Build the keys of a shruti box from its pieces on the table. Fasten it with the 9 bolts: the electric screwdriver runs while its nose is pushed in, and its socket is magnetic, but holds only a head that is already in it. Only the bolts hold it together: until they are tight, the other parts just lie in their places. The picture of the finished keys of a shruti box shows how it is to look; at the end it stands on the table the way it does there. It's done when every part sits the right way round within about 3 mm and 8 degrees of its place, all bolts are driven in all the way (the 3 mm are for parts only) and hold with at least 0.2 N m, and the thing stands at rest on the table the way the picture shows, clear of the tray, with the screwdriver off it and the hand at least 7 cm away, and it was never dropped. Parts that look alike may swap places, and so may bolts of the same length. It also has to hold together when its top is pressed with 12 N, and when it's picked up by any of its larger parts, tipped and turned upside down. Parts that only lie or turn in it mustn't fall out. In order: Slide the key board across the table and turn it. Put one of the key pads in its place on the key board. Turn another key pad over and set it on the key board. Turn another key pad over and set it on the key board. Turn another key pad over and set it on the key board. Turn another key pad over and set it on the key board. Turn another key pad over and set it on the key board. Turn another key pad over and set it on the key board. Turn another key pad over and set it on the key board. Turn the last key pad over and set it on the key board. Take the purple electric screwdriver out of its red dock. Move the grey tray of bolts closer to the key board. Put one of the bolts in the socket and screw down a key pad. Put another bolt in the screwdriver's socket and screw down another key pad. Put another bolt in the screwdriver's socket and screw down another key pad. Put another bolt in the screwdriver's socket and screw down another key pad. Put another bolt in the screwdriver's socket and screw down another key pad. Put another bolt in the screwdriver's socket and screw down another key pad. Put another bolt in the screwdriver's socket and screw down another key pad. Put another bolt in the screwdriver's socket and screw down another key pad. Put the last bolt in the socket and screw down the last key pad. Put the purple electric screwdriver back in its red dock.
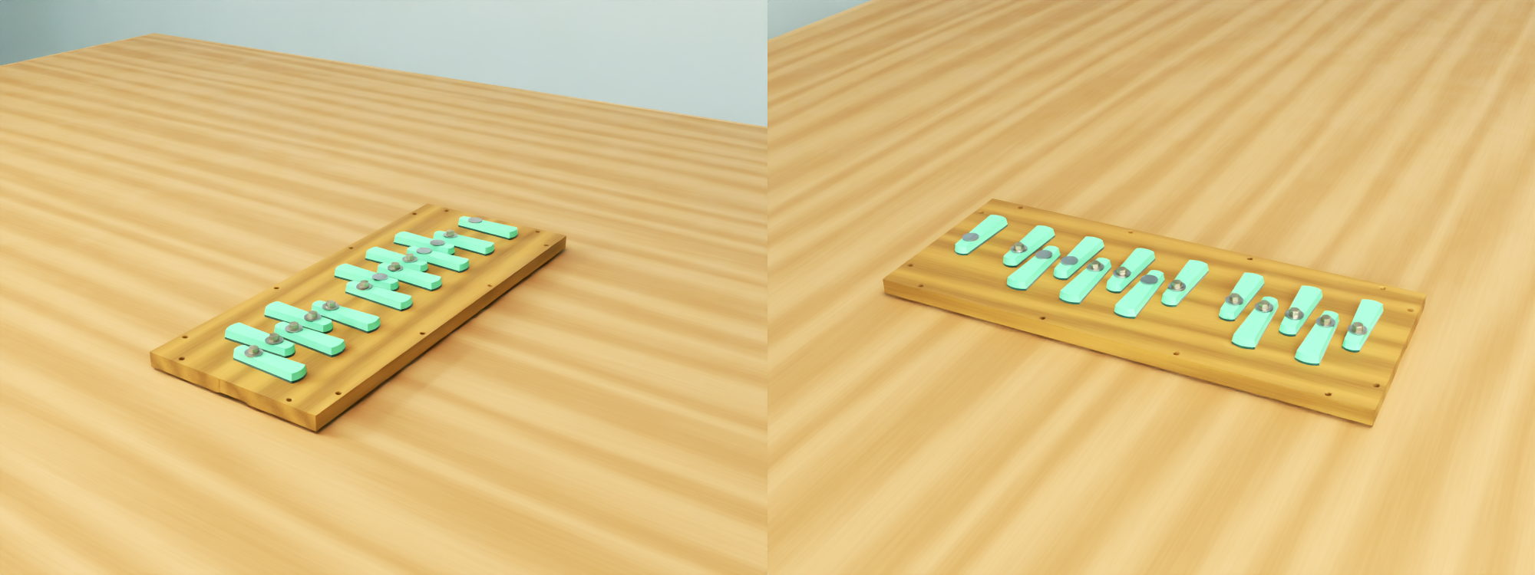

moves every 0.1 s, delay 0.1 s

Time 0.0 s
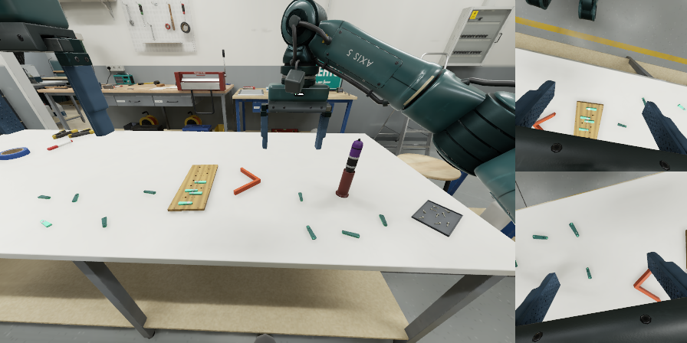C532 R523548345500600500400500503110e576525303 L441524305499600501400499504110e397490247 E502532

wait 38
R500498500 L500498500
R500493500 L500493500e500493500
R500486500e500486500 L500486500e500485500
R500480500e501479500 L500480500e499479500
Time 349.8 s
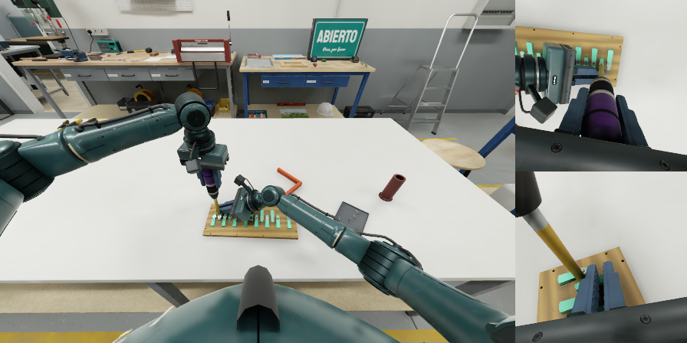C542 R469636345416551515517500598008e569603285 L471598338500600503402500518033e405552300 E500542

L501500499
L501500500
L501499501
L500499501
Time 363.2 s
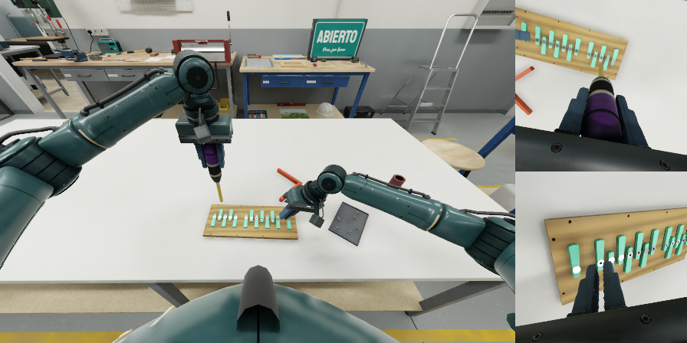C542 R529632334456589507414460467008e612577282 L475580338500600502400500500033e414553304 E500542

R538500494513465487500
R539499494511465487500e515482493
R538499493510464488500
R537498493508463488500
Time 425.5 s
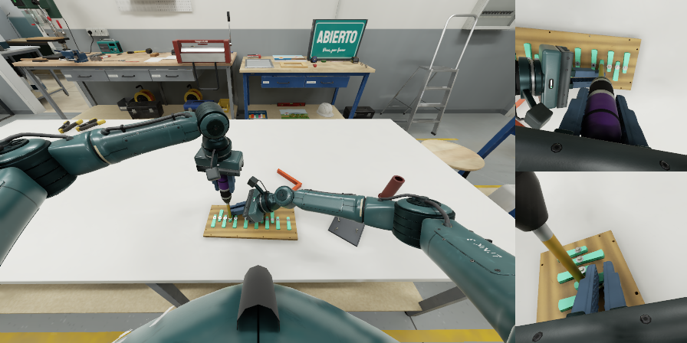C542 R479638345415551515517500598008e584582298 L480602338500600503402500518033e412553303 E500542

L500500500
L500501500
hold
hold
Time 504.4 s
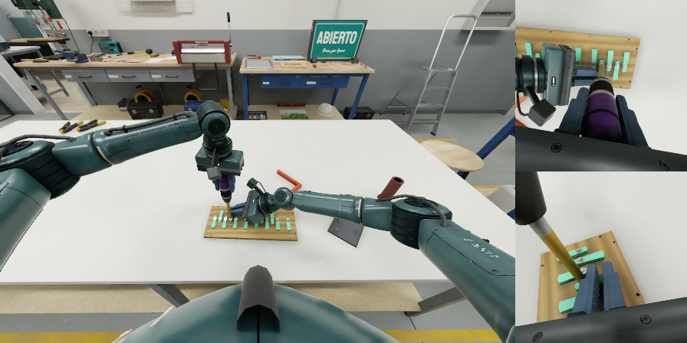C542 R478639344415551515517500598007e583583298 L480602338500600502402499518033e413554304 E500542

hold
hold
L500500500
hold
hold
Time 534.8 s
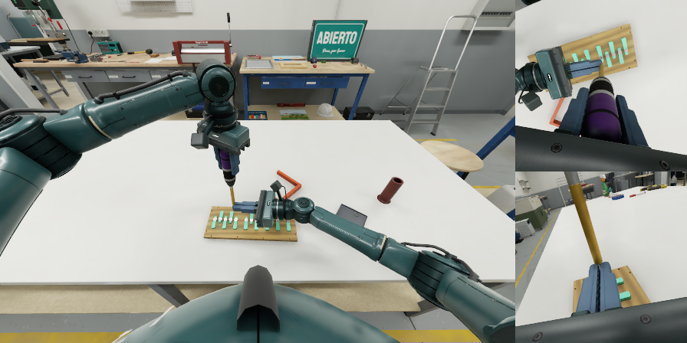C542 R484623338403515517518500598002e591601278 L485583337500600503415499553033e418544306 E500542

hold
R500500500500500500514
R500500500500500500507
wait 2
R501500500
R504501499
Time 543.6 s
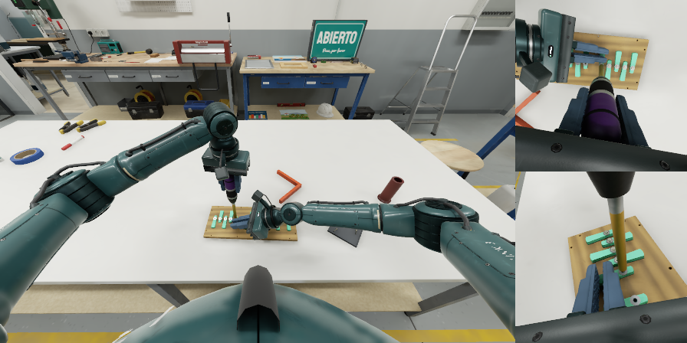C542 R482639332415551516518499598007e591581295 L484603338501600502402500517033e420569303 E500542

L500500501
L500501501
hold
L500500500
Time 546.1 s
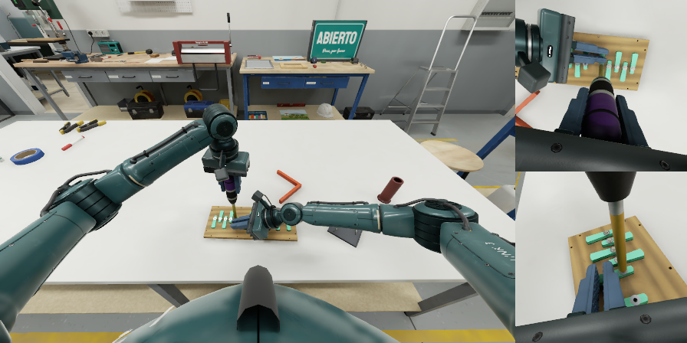C542 R482640332415551516518499598007e591581295 L484604338501600502402501517033e422574302 E500542

L500504501
hold
L499504500
hold
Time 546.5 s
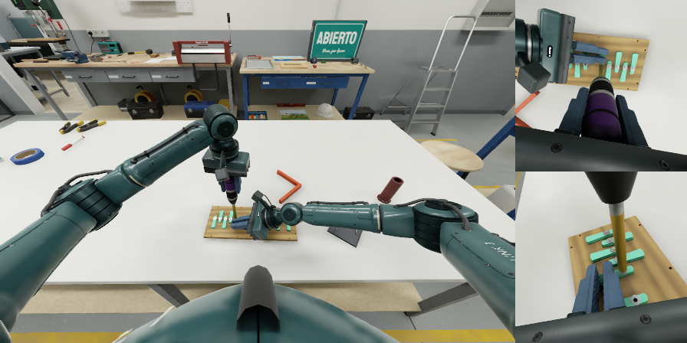C542 R482640332415551516518499598007e591581295 L484604338501600502402501517033e422574302 E500542

L500505501
L500504501
hold
L500504500
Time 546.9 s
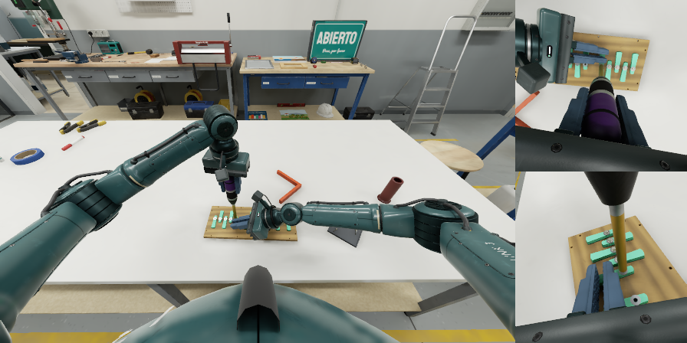C542 R482640332415551516518499598007e591581295 L484604338501600502402501517033e422574302 E500542

hold
L499505501
hold
hold
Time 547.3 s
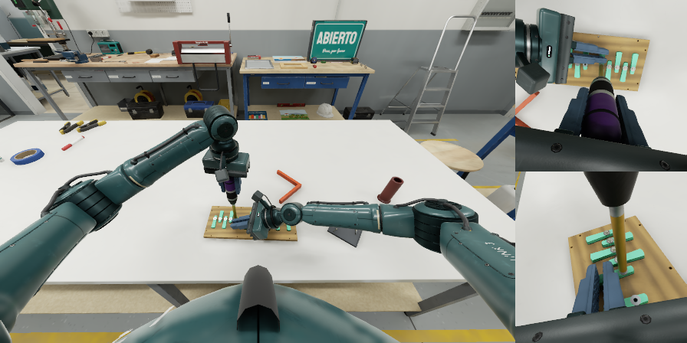C542 R482640332415551516518499598007e591581295 L484604338501600502402501517033e422574302 E500542

hold
hold
hold
L500505500
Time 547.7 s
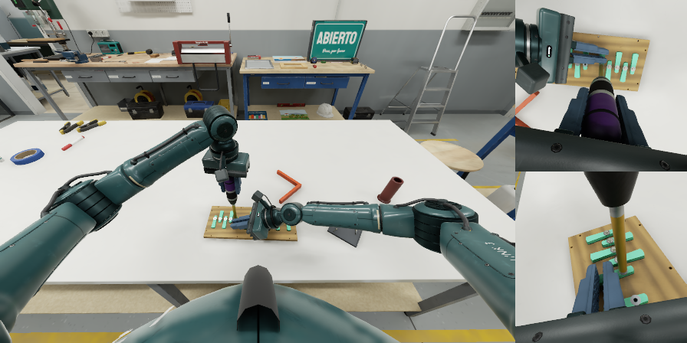C542 R482640332415551516518499598007e591581295 L484604338501600502402501517033e422574302 E500542

hold
hold
hold
hold
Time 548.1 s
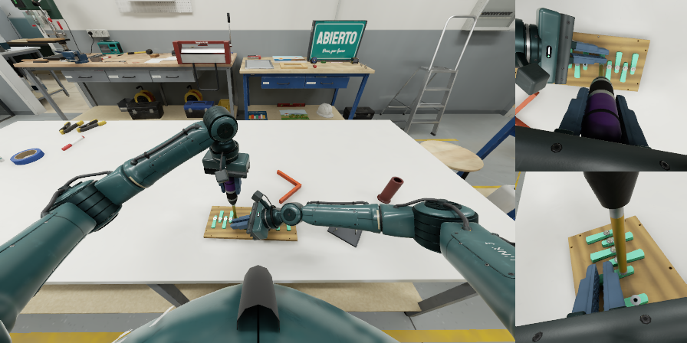C542 R482640332415551516518499598007e591581295 L484605338501600502402501517033e422575302 E500542

hold
hold
hold
L500505501
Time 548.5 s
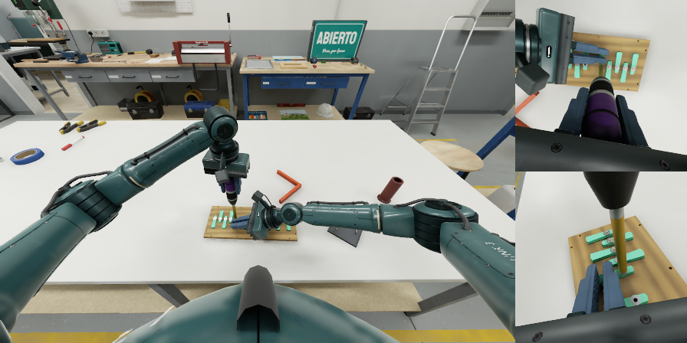C542 R482640332415551516518499598007e591581295 L484605338501600502402501517033e422575302 E500542

hold
hold
hold
hold
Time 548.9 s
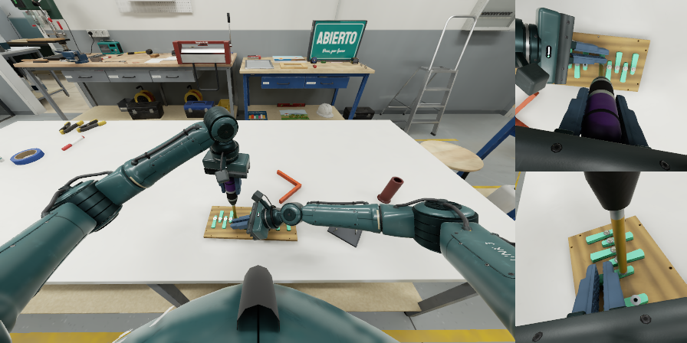C542 R482640332415551516518499598007e591581295 L484605338501600502402500517033e422575302 E500542

hold
hold
L499505501
hold
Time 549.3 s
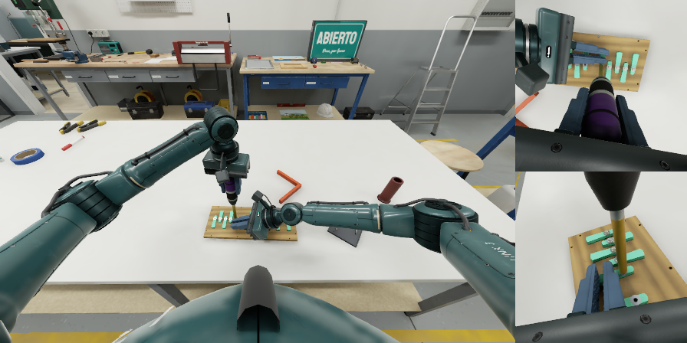C542 R482640332415551516518499598007e591581295 L484605338501600502402501517033e422575302 E500542

hold
hold
hold
hold
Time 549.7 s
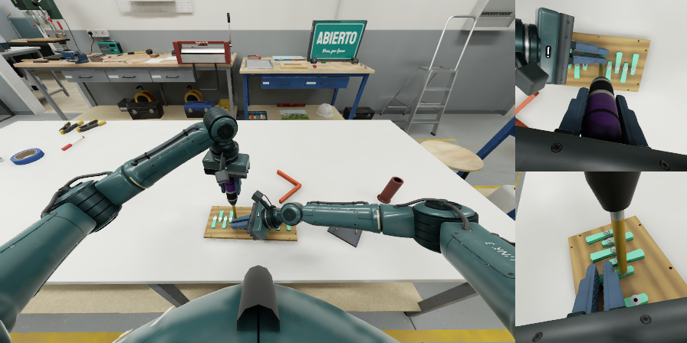C542 R482640332415551516518499598007e591581295 L484605338501600502402501517033e422575302 E500542

hold
L500505500
hold
hold
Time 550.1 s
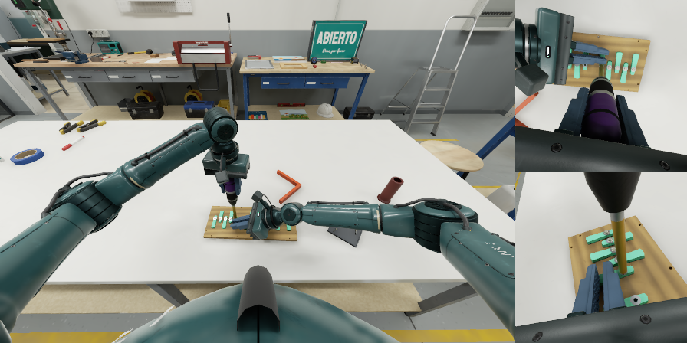C542 R482640332415551516518499598007e591581295 L484605338501600502401500517032e422575302 E500542

hold
hold
hold
hold
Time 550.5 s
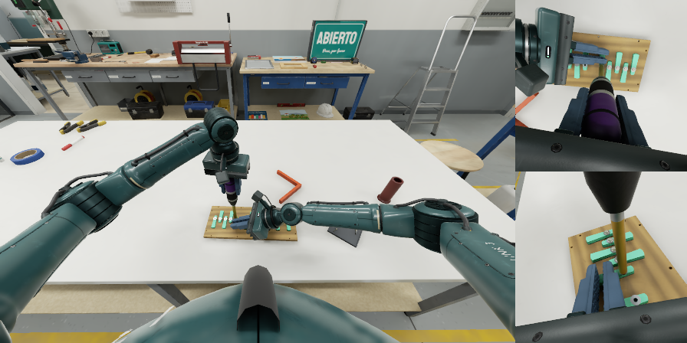C542 R482640332415551516518499598007e591581295 L484605338501600502402500517033e422575302 E500542

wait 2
Le516528492
hold
L499505501
R500503500499500499500
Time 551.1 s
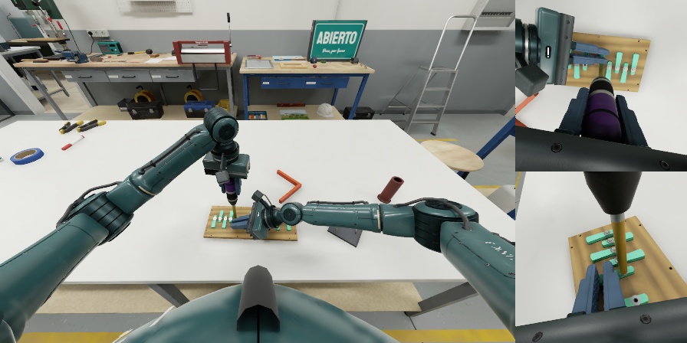C542 R482639332415551516518499598007e591581295 L484605338501600502402500517033e426581300 E500542

hold
hold
hold
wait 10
R500504500 L499502500e497497501
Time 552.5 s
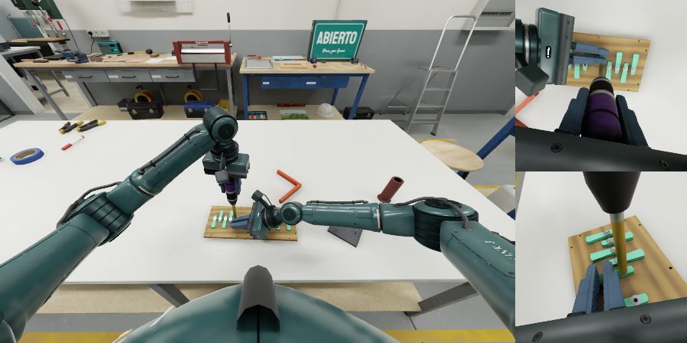C542 R482639332416551515518500598007e591581295 L484605338501600502402501517033e426581300 E500542

L499499501
R501504499 L499497501e496492503
L500494501
L500487500e497487505
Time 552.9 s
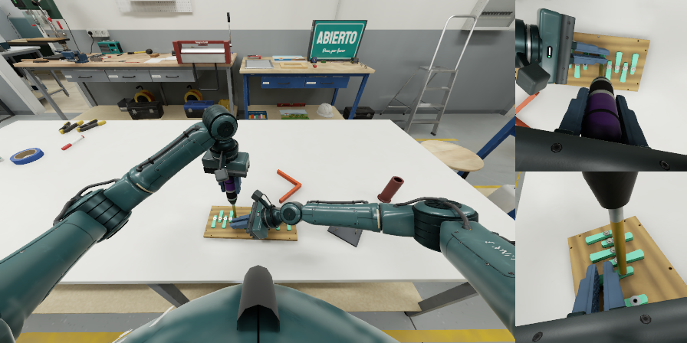C542 R482639332415551515518500598007e591581295 L484604338501600502402501517033e425578301 E500542

L500478500501500501500e496477508
L501474500e494471509
R500501499 L502471500e495468510
R501496498500500499503 L503469500e496465509
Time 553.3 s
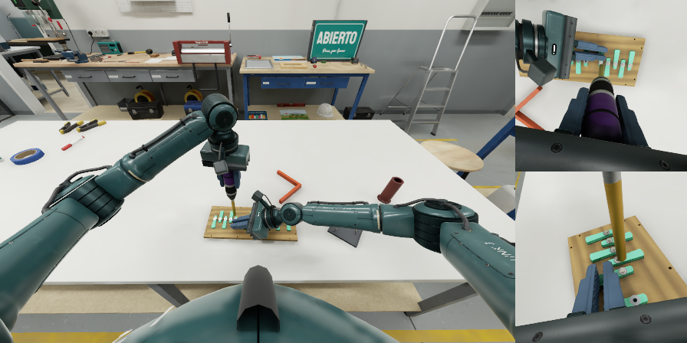C542 R482640332415551515518500598007e591581295 L485595338500600503402500517033e423567305 E500542

R504489499502498498500 L503468500e497464508
R506483500506496497500 L504467501e499462507
R512486499513491494500 L508472501e503467505
R519492500520485490500 L512477500e507472505
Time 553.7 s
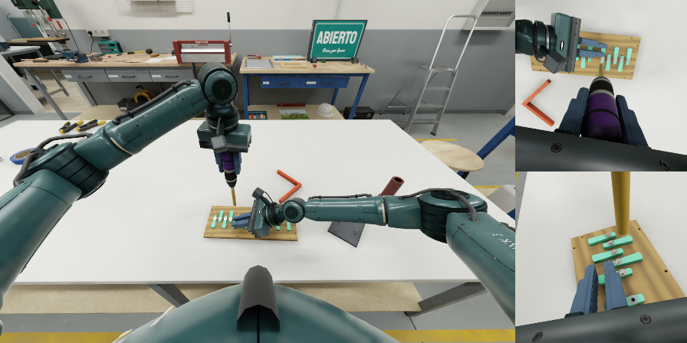C542 R485634331417553515513492599010e594572298 L486581338500600503402500517033e423551308 E500542

R524498499525480487500 L515491499e508480504
R526501499527478485500 L516504499e508488503
R527500499527476485500 L513509499e506492502
R527502498527474486500 L507512498e502496500
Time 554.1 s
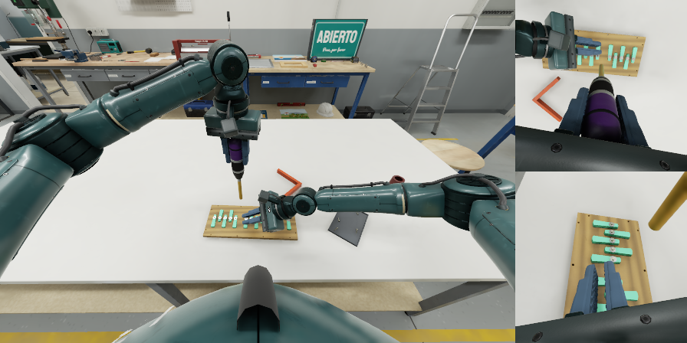C542 R495633331425564514478456587010e600565297 L493578338500600502402500518033e426545309 E500542

R527503499526473486500e512489495 L502509499
R527501499524473486500
R527500498523472486500 L500499500501500500500
R528502498522471486500
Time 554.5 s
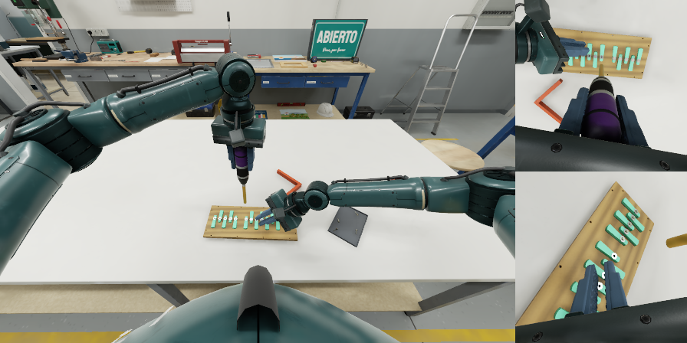C542 R508634331435575511438438548010e606560295 L494582338500600503402500518033e426544309 E500542

R528500500521470486500e509486496
R528500499520469487500 L500498500e501504500
R527501499519468487500e508489496
R527501499518468487500
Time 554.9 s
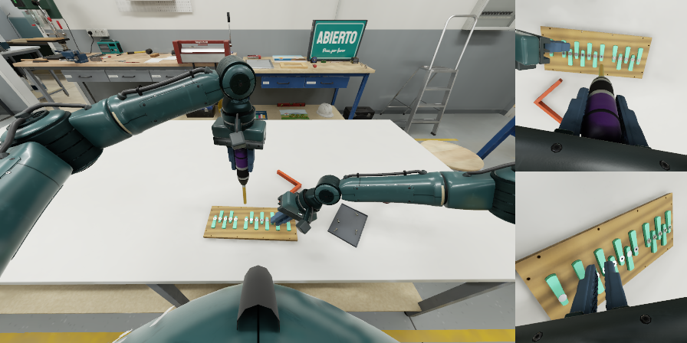C542 R520633330446584509416447493010e610554293 L494581338500600503402500518033e426543309 E500542

R527499500517467487500
R528502497516466487500
R529500499514465488500e507489495
R529500499513465488500
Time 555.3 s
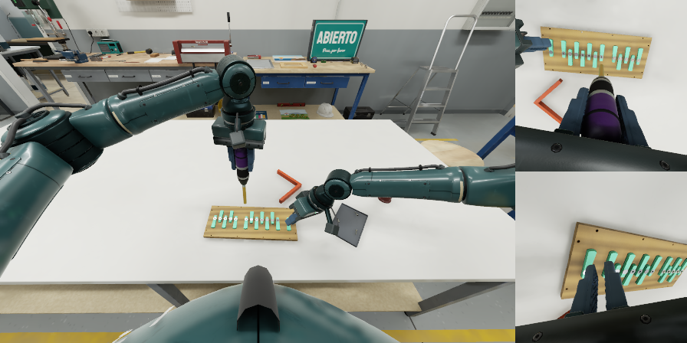C542 R533634329459591507425471440010e613551290 L494582338500600503402500518033e426543309 E500542

R529500499512465488500
R528500498510464488500
R528500499509463489500e504491497
R528502498508463489500
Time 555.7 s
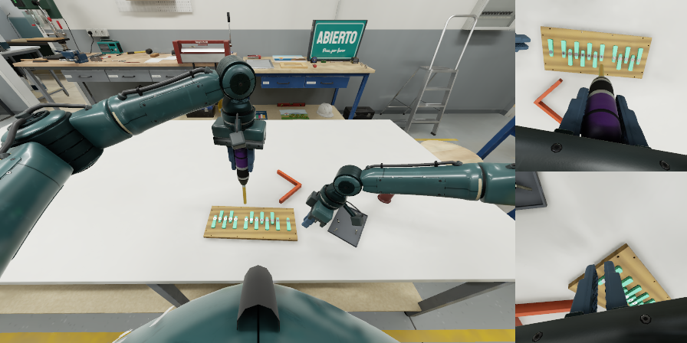C542 R547633329475597504473497404010e616547288 L494581338500600503402500518033e426543309 E500542

R528501498506463489500
R528500498505462489500
R528500499504462489500e502492498
R529500499502463490500
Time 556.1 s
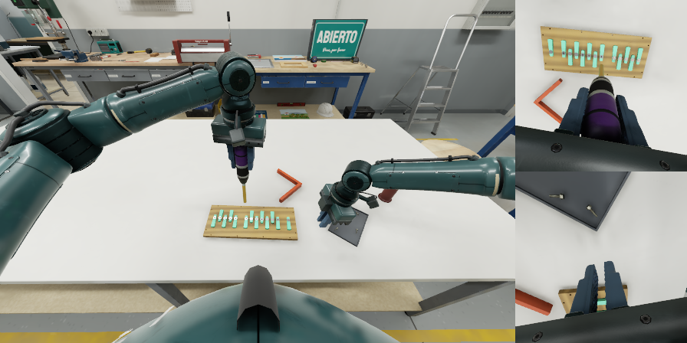C542 R558633328487599501523504403010e618544286 L494581338500600503402500518033e426543309 E500542

R526502499501467491500
R521506498500473493500
R512507499500482496500
R505508499500492498500
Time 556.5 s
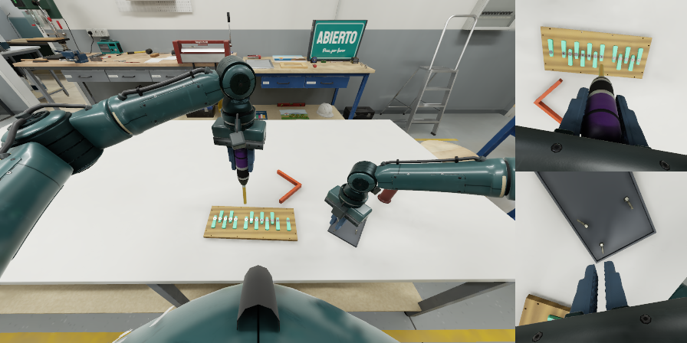C542 R568636328499600499564500423010e619544285 L494582338500600503402500518033e426544309 E500542

R501506499500498499500
hold
hold
hold
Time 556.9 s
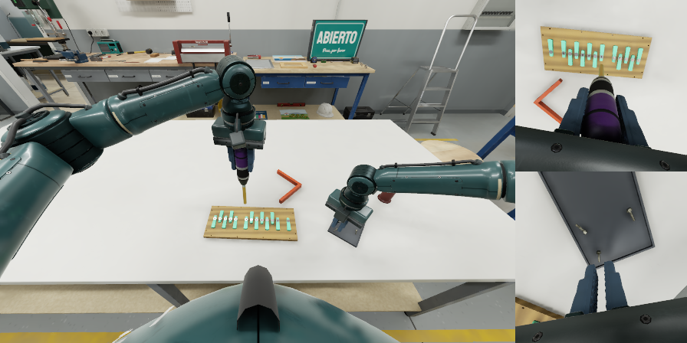C542 R569638327500600499567499426010e618545285 L494582338500600503402500518033e426544309 E500542

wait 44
R501503501
R503506503
R504509503e497501503
R504512503 Le501503500
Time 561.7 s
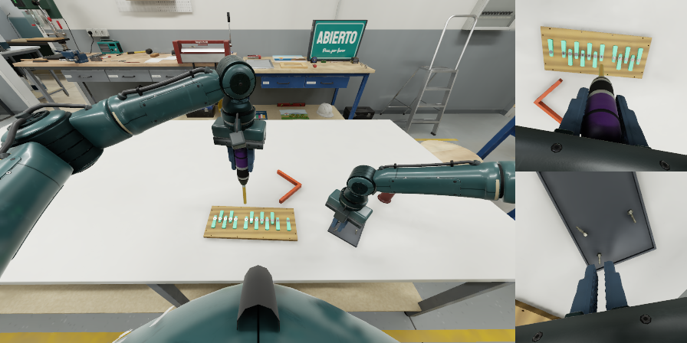C542 R570641328500600499567499426010e618546286 L494582338500600503402500518033e426544309 E500542

R503512502e497505503
R501510501
R500505502
R500505499
